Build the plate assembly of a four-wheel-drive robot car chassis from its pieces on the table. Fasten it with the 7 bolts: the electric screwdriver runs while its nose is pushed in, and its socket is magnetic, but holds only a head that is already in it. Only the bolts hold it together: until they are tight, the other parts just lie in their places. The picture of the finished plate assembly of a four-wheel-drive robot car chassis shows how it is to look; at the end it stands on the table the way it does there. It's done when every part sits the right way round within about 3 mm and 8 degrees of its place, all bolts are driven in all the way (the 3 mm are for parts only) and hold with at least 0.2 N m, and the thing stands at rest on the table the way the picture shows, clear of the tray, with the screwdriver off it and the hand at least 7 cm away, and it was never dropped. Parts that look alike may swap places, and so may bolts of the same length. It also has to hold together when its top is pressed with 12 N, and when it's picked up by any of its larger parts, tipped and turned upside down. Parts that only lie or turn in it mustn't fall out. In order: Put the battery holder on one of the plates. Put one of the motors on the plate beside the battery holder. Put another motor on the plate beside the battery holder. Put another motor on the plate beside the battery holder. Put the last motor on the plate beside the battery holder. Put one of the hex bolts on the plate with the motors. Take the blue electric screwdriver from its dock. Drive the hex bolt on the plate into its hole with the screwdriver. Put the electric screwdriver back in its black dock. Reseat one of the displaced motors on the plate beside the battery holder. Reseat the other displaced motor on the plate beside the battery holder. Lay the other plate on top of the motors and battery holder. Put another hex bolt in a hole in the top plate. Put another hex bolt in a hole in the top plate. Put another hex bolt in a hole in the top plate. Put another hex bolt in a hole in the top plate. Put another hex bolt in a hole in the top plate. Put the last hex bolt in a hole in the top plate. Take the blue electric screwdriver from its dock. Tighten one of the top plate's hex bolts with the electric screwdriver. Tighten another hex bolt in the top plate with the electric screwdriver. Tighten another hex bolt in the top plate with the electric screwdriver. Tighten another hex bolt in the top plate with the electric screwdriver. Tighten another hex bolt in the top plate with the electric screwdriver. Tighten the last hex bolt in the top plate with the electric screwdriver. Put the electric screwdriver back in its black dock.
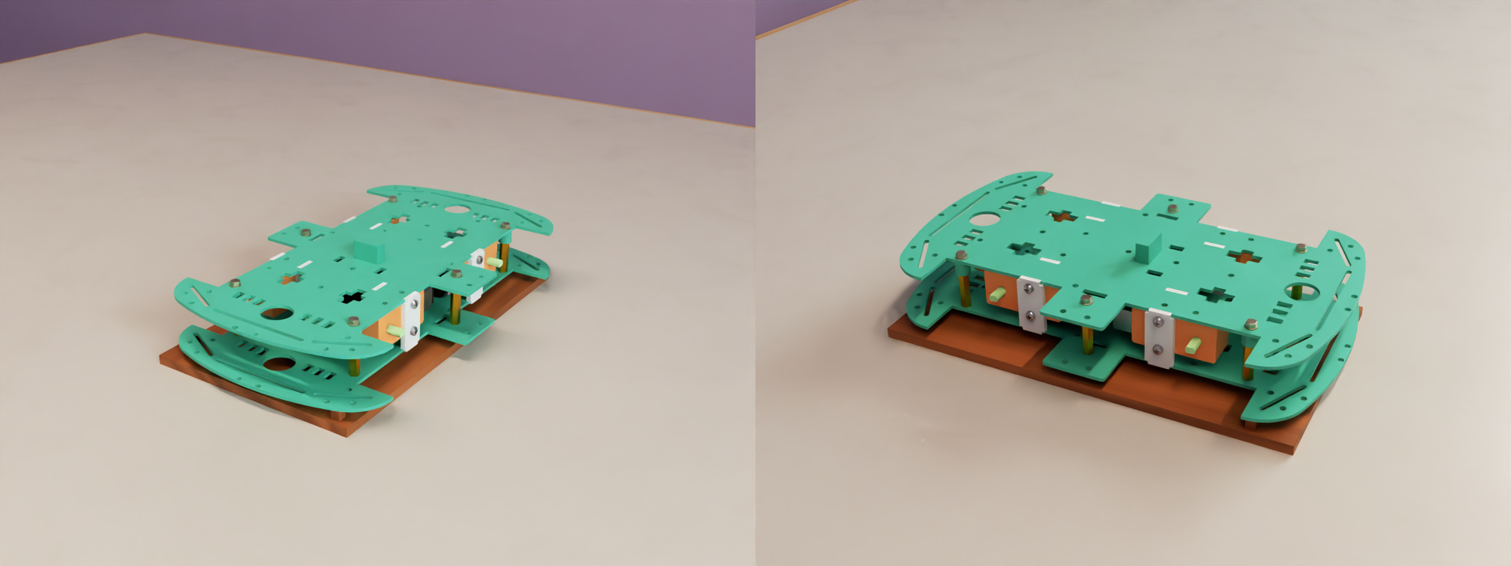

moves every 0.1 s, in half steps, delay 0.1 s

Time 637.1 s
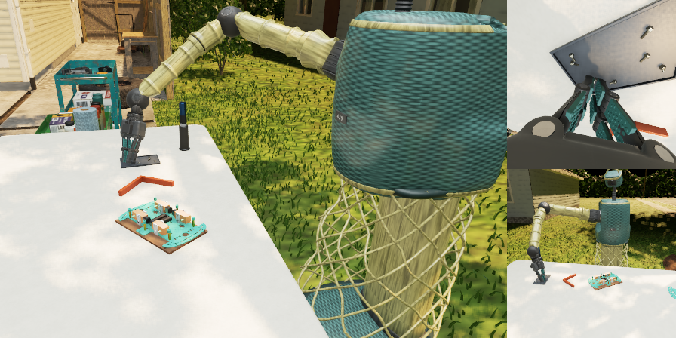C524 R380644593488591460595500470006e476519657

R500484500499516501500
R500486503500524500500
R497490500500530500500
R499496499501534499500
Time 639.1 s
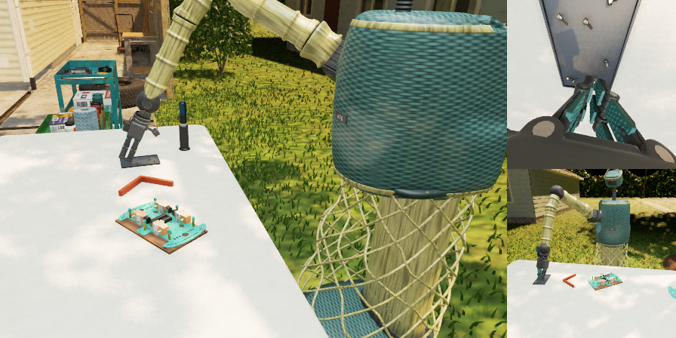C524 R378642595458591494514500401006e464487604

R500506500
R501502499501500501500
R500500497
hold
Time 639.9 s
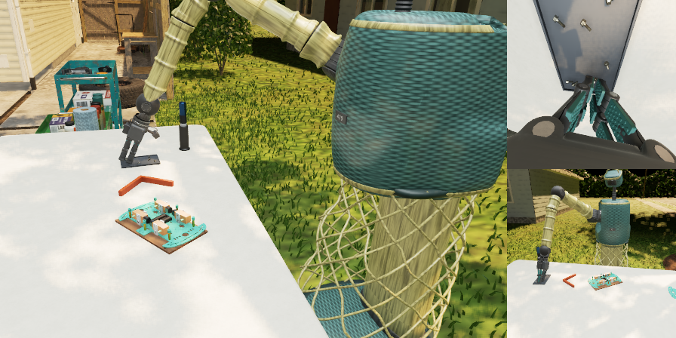C524 R378643595458591495513500401006e463487603

R501498499
hold
hold
hold
hold
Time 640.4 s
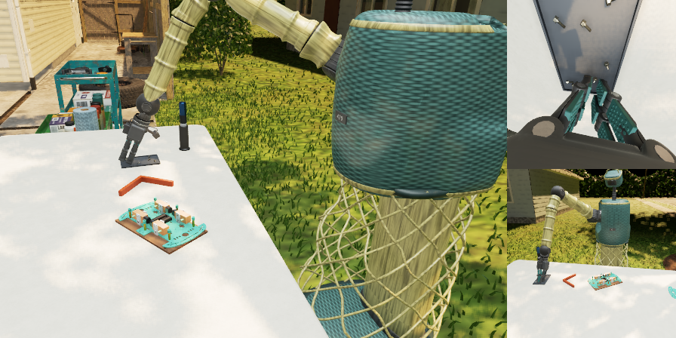C524 R378643595458591495513500401011e463487603

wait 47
R501496499
R501490499499500501503
R501476499497500506500
R503462500498500511496
R506454500499500518500
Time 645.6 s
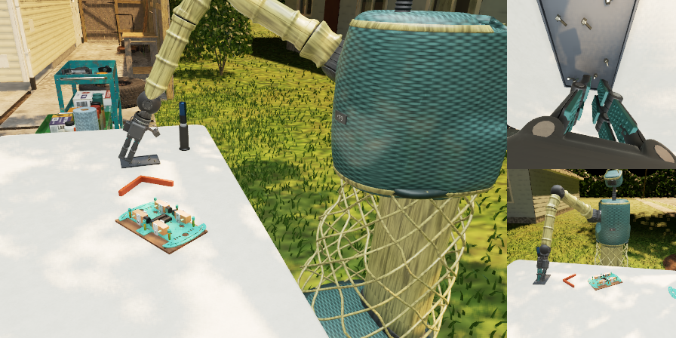C524 R378639595454589494513500401011e465484604

R510450498498500526500
R513452498496500531500
R514460502496502534500e517476499
R516472504496502534500e508488497
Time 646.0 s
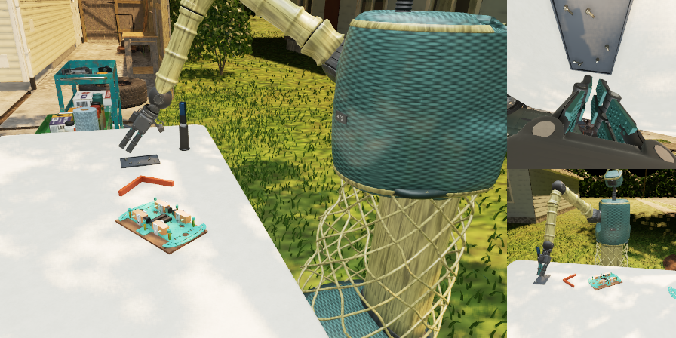C524 R381629595436577492513500401010e470476604

R518480501495500536500
R524490503495500536500
R529500507496500531500
R527512506497500527500
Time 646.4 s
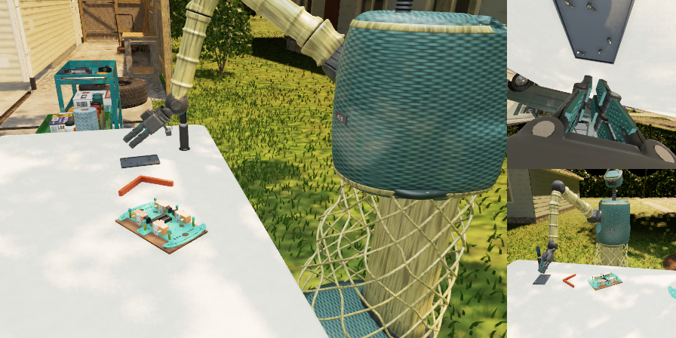C524 R385626596419558490512500401010e470478608

R523520505498500520500e482536511
R519522503498502511500
R510518501
R503512500500500503500
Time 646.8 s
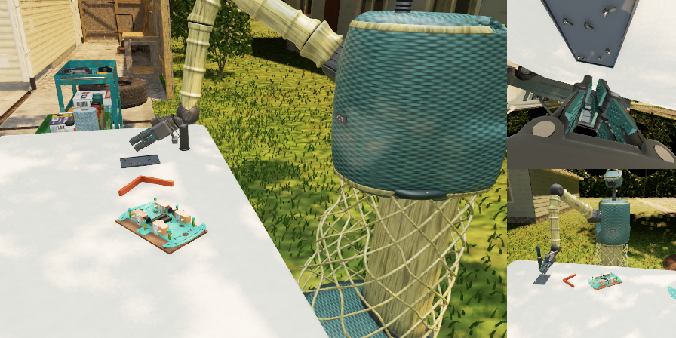C524 R389630597414550490511500401010e467484609

hold
hold
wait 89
R500502500
R496504499
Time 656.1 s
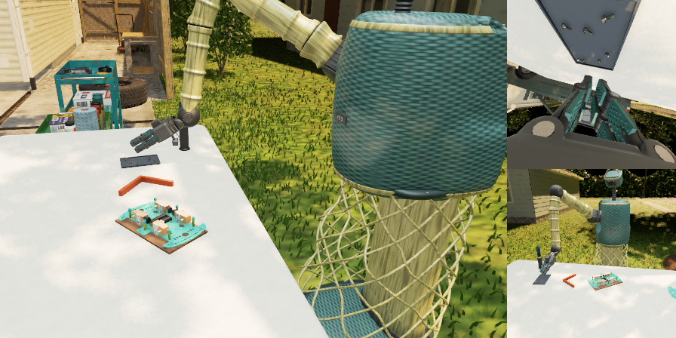C524 R389631597414550490512500401010e466485609

R487510496500498500500
R478518494
R474528496500496500500
R473534494
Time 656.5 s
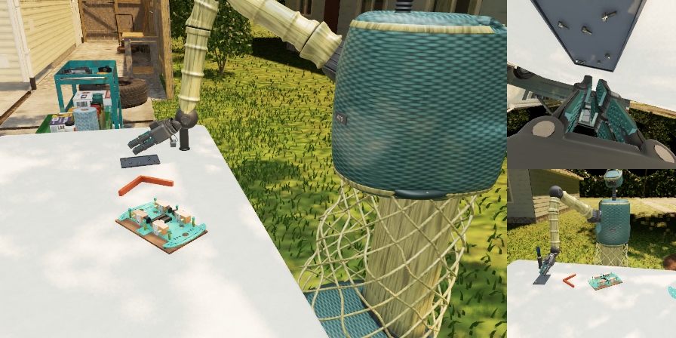C524 R386634596414550489513500401010e464490609

R480532495500498500500
R487526496
R494518497
R500512497
